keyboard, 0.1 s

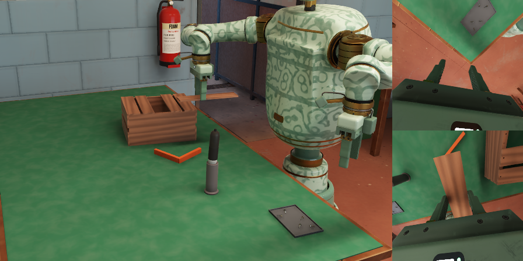R 27 495 1590, 1 100 -1, -33 1 94, 46. L 384 463 994, 0 100 0, 62 0 79, 57. Base. Camera 741, 1 37 93, 100 -2 0

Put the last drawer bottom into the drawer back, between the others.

R> a13 f4 w16 e7 x6
